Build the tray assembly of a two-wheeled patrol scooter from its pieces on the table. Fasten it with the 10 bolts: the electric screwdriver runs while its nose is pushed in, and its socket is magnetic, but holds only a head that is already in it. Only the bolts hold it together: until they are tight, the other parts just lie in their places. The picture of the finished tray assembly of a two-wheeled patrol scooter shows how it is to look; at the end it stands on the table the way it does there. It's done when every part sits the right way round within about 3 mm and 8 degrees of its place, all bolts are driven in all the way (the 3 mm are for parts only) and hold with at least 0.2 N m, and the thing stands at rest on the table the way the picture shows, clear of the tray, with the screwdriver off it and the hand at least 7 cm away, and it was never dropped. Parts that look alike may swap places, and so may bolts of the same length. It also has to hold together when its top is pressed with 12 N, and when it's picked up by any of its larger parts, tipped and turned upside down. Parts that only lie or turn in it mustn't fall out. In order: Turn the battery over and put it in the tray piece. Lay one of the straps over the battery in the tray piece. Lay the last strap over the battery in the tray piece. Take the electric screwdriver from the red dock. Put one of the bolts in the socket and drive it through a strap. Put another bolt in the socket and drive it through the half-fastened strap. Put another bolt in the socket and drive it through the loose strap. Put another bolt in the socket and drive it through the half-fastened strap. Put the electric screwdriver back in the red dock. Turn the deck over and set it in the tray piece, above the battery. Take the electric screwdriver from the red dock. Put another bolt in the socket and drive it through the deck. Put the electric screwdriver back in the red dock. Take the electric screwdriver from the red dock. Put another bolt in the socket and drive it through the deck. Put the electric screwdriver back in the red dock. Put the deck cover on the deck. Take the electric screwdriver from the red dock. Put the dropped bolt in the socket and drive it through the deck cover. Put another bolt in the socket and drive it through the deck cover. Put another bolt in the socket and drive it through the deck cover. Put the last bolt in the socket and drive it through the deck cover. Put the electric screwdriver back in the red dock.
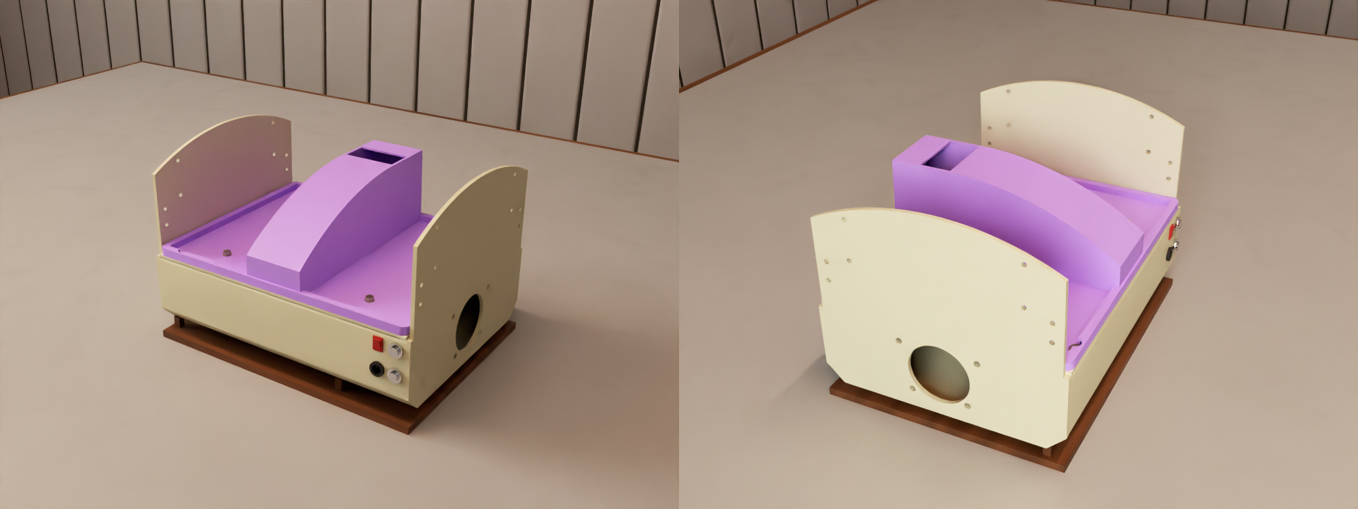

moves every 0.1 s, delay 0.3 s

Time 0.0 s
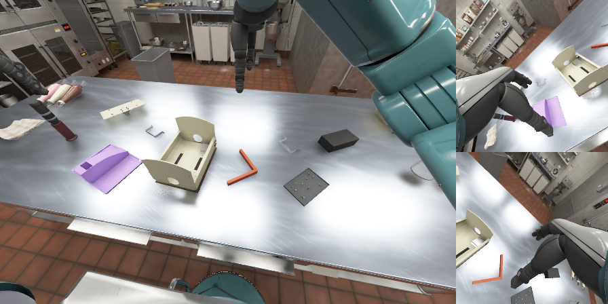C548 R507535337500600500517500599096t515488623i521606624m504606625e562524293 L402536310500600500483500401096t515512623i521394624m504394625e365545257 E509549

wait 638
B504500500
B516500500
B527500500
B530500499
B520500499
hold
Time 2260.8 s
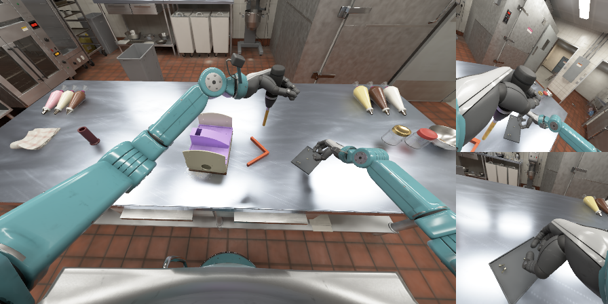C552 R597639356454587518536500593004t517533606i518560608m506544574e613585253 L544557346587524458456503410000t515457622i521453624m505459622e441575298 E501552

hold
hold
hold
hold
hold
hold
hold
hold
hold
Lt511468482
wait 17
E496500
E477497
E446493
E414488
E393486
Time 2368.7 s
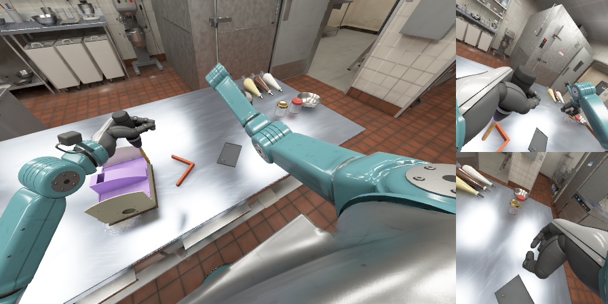C549 R513601401494597525598500522003t518534606i518560608m506544574e530575324 L443569338582524552552505415000t515457622i521453624m505459622e400591228 E469549

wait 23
R498506498501500500500
R495515494503500501500
R491525490505500501500
R488532487507500501500
R487537485508500502500
R486540484508500502500
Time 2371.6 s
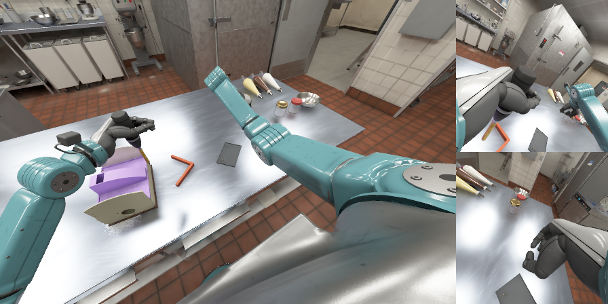C549 R513603400494596526597500522003t518534606i518560608m506544574e530578323 L443569337582524552552505415000t515457622i521453624m505459622e400591228 E469549

R487542485508500502500
R486544485508500502500
R487542486508500502500
R489538487507500501500
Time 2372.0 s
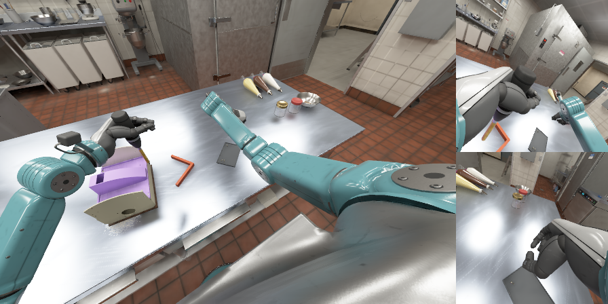C549 R507619394491592537597500522003t518534606i518560608m506544574e530589315 L443569337582524552552505415000t515457622i521453624m505459622e400591228 E469549

R493530490505500501500
R497523494
R500514498
hold
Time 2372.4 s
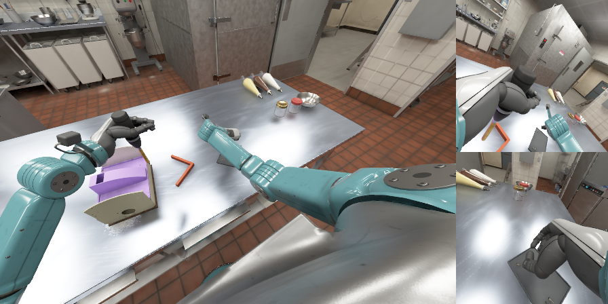C549 R501637389490587547597500522003t518534606i518560608m506544574e529596306 L443569338582524552552505415000t515457622i521453624m505459622e400591228 E469549

R500500500
hold
hold
hold
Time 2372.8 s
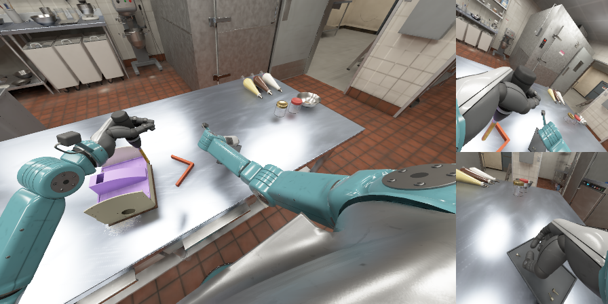C549 R500643387489586549597500522003t518534606i518560608m506544574e529597304 L443569337582524552552505415000t515457622i521453624m505459622e400591228 E469549

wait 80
R500501501499500500500
R500501503496500499500
R499502505493500498500
R498503506491500498500
R497503506491500498500
R497503507491500498500
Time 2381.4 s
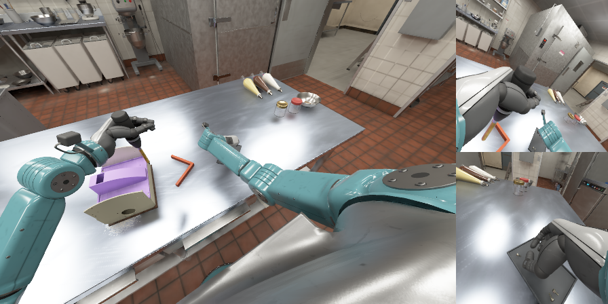C549 R500644388489588547597500522003t518534606i518560608m506544574e528596305 L443569338582524552552505415000t515457622i521453624m505459622e400591228 E469549

R498503507491500498500
R498503506492500498500
R498503505493500498500
R499501503495500499500
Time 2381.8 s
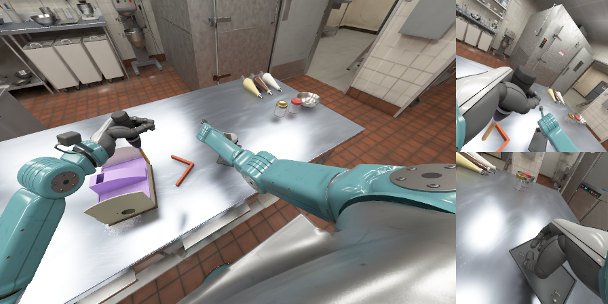C549 R499645390492593535597500522003t518534606i518560608m506544574e522588311 L443569338582524552552505415000t515457622i521453624m505459622e400591228 E469549

R500499500
R501500499499500500500e497494502
hold
R500500500
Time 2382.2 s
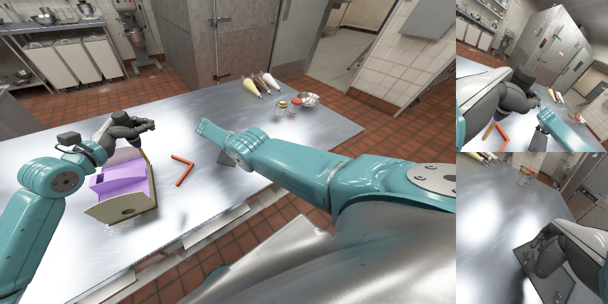C549 R499647392494597525597500522003t518534606i518560608m506544574e513573318 L443569337582524552552505415000t515457622i521453624m505459622e401591228 E469549

hold
hold
hold
hold
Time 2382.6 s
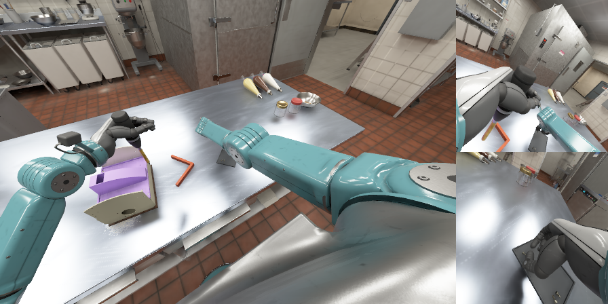C549 R499647392494597524597500522003t518534606i518560608m506544574e513572318 L443569338582524552552505415000t515457622i521453624m505459622e400591228 E469549

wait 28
R500500501501500500500e505509498
R500497500504500501500
R502494495507500501500
R504489489511500502500
R504487487514500503500
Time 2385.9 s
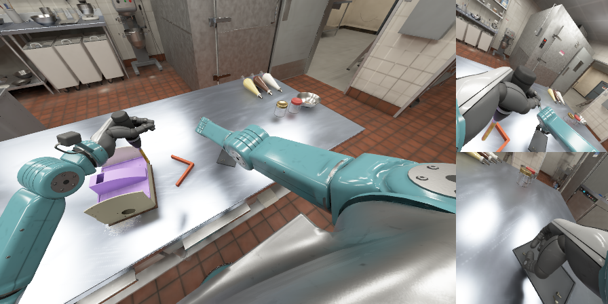C549 R499646392494596526597500522003t518534606i518560608m506544574e513573318 L443569337582524552552505415000t515457622i521453624m505459622e401591228 E469549

R504490488513500503500
R503494490511500503500
R502504494507500502500
R501512497503500501500
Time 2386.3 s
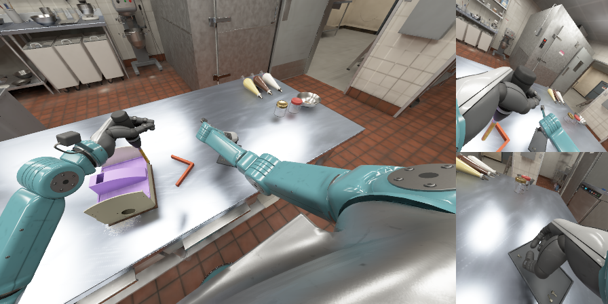C549 R500641389491591541597499523003t518534606i518560608m506544574e526592309 L443569337582524552552505415000t515457622i521453624m505459622e400591228 E469549

R500509499
R500503500
hold
hold
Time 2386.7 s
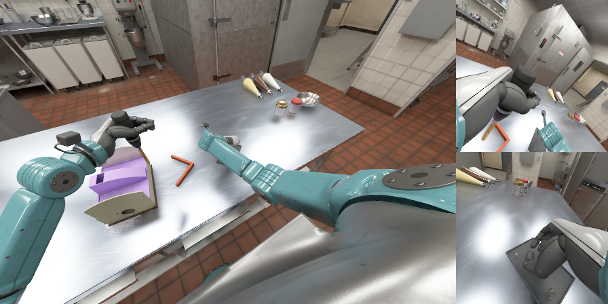C549 R500643387489587549597500523003t518534606i518560608m506544574e530597304 L443569337582524552552505415000t515457622i521453624m505459622e400591228 E469549

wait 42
Li496533478
hold
hold
Li496534477
hold
hold
hold
hold
hold
hold
hold
hold
hold
hold
hold
hold
R499501503497500499500
R498502506494500498500
R497502507492500498500
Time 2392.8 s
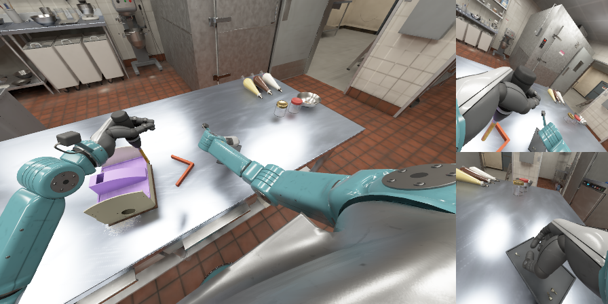C549 R500644387489587549597500523003t518534606i518560608m506544574e530598304 L443569337582524552552505415000t515456622i521452625m505460622e400591228 E469549

R497503507491500498500
R498503507491500498500
R498502507491500498500
R497502507492500498500
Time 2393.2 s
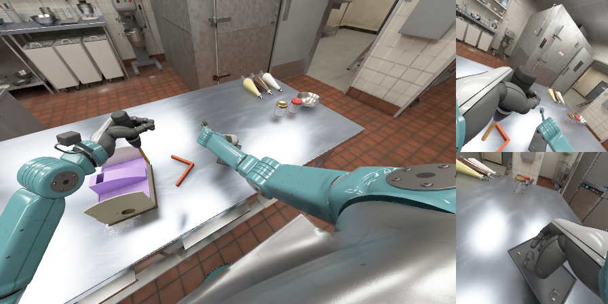C549 R500645389491591541597500523003t518534606i518560608m506544574e527594308 L443569337582524552552505415000t515456622i521452625m505460622e400591228 E469549

R497501506493500498500
R498501504494500499500e475457515
R500500501e482466510
hold
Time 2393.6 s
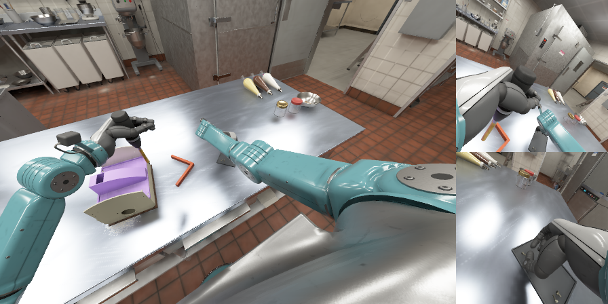C549 R499646392494596529597499523003t518534606i518560608m506544574e519583314 L443569337582524552552505415000t515456622i521452625m505460622e400591228 E469549

hold
hold
hold
hold
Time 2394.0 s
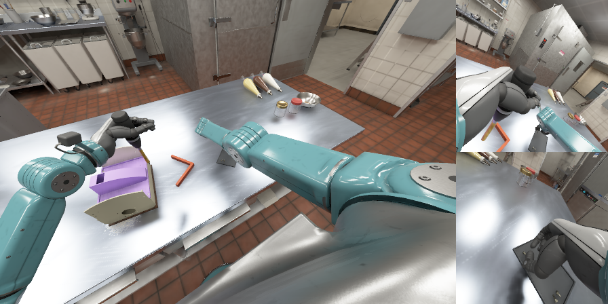C549 R498647392494597525597500523003t518534606i518560608m506544574e512571318 L443569338582524552552505415000t515456622i521452625m505460622e400591228 E469549

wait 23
Lt512469483
hold
hold
hold
hold
R500495501e508514498
R500488501
R501484500
R500480499
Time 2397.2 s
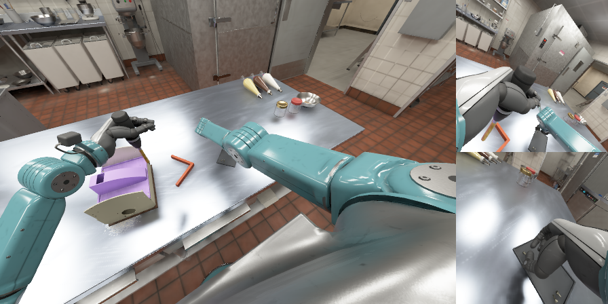C549 R498646392494597525597500523003t518534606i518560608m506544574e512571318 L443569338582524552552505415000t515457622i521452625m505460622e400591228 E469549

R499467500
R499454500
R500447500
R502447500
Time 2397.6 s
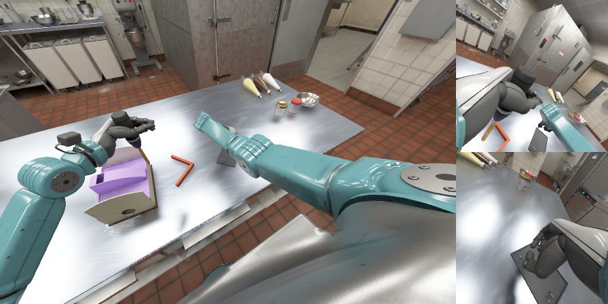C549 R498638392494597525597500523003t518534606i518560608m506544574e518579316 L443569338582524552552505415000t515457622i521452625m505460622e400591228 E469549

R500447500
R499451500
R500462500
R501476500 Li496534477
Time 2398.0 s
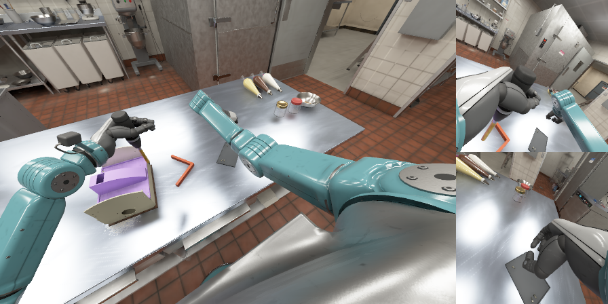C549 R498616392494597525597500523003t518534606i518560608m506544574e521580317 L443569338582524552552505415000t515457622i521452625m505460622e400591228 E469549

R501489500
hold
hold
hold
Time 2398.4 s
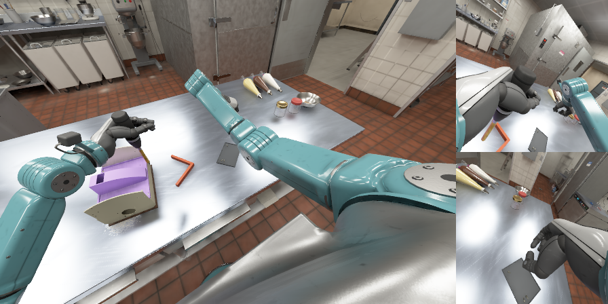C549 R498602392494597525597500523003t518534606i518560608m506544574e521576320 L443569338582524552552505415000t515457622i521452625m505460622e400591228 E469549

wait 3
B508500500
B523500500
R499501502499500500500 B538500501
B547501501
B548501501
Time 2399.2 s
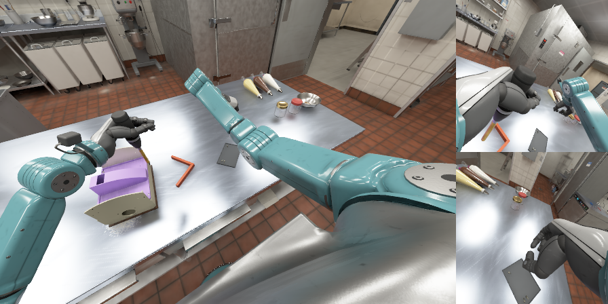C548 R498601392494597525597500523003t518534606i518560608m506544574e520576321 L443569338582524552552505415000t515457622i521452625m505460622e400591229 E469549

R500499499 B542500501
B530500501
B513500500
hold
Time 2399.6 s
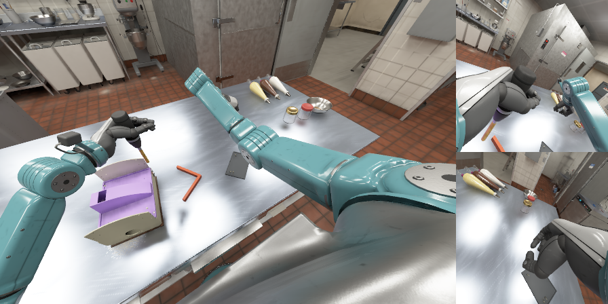C549 R498602392494597524597500523003t518534606i518560608m506544574e522575318 L443570337582524552552505415000t515457622i521452625m505460622e402591226 E469549

hold
hold
hold
hold
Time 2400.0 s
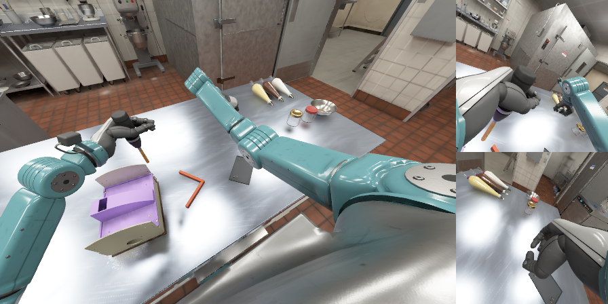C548 R498601392494597525597500523003t518534606i518560608m506544574e520575321 L443569338582524552552505415000t515457622i521452625m505460622e400591228 E469549

hold
hold
hold
hold
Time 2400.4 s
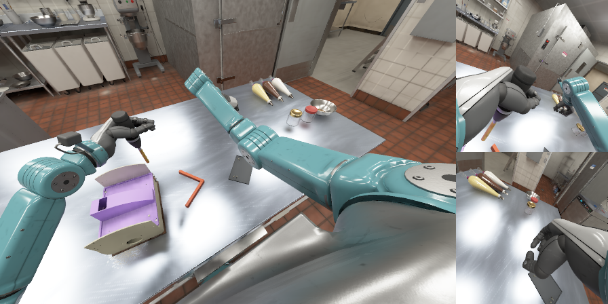C549 R498601392494597524597500523003t518534606i518560608m506544574e520575320 L443569338582524552552505415000t515457622i521452625m505460622e400591228 E469549

hold
hold
hold
hold
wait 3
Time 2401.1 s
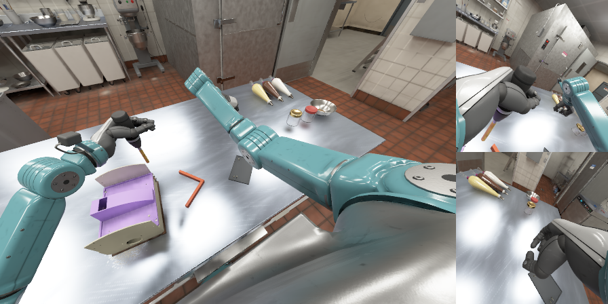C549 R498601392494597524597500523003t518534606i518560608m506544574e520575320 L443569338582524552552505415000t515457622i521452625m505460622e400591228 E469549

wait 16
R500501500500498500500
R501503498500491500500
R503506497499484499500
R505510495499476498500
R507512494499471498500
R507512493499469499500
R506512494499469499500
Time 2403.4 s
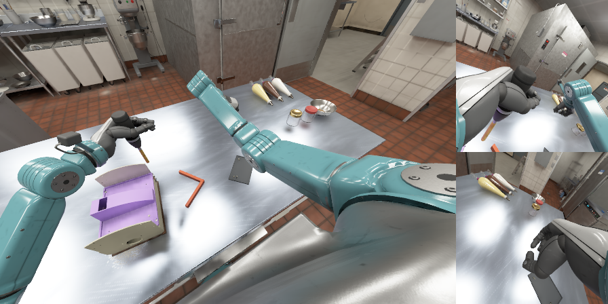C549 R499603391492597523594500535003t518534606i518560608m506544574e524580319 L443569338582524552552505415000t515457622i521452625m505460622e400591228 E469549

R505513494499469499500e538516493
R505513494499469498500
R506513494499469498500
R506513494499469499500
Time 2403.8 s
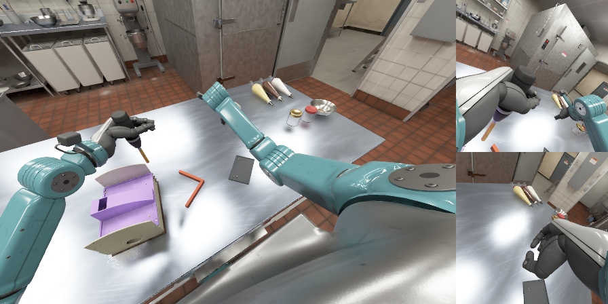C549 R501608389486598517570498572003t518534606i518560608m506544574e539591315 L443569338582524552552505415000t515457622i521452625m505460622e400591228 E469549

R506512494498469499500
R505511493498469499500
R506511494499469499500
R506511494500469499500
